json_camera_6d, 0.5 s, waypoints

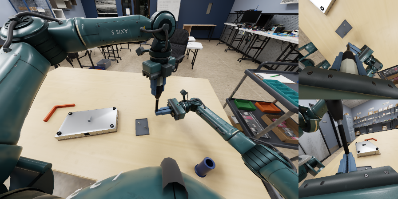R 41 63 491, -97 17 -19, -25 -63 73, 4. L 35 -38 402, 1 76 65, 78 -41 47, 33. Base. Head 10 41. Camera 522, 0 -76 -66
{"right": {"position": [0.041, 0.063, 0.491], "rotation": [-0.001, -0.755, -0.656, -0.255, -0.634, 0.730], "gripper": 0.004}, "left": {"position": [0.035, -0.038, 0.402], "rotation": [-0.621, -0.510, 0.596, 0.784, -0.410, 0.467], "gripper": 0.033}, "base": [0.000, 0.000, 0.000], "head": [0.174, 0.715]}

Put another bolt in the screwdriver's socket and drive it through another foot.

{"right": {"position": [0.041, 0.062, 0.490], "rotation": [0.006, -0.755, -0.656, -0.258, -0.635, 0.728], "gripper": 0.015}, "left": {"position": [0.034, -0.042, 0.397], "rotation": [-0.617, -0.512, 0.598, 0.787, -0.403, 0.467], "gripper": 0.000}, "base": [0.000, 0.000, 0.000], "head": [0.171, 0.715]}
